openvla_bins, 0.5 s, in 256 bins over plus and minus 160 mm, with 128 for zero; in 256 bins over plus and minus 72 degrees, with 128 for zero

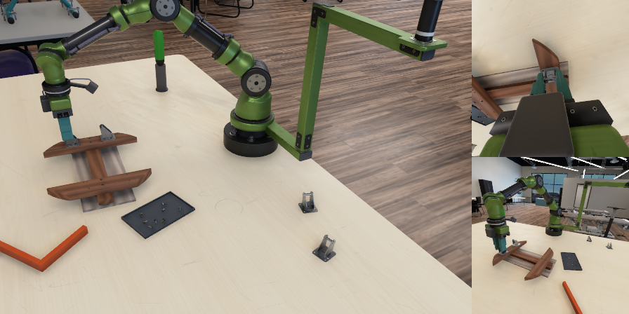R -470 -68 1187, -4 83 56, -41 -52 75, 24. Camera 674, 3 -84 -54

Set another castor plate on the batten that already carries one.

128 128 128 128 128 128 104
